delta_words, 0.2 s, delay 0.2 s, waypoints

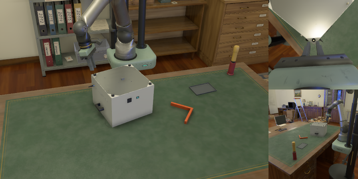R -210 824 1395, 23 97 -7, -25 -1 -97, 20. Base. Camera 1065, 1 57 82, 100 -2 0

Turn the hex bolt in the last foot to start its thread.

R right 11 down 2 near 4 tipaway 4 tipleft 13 B500500500
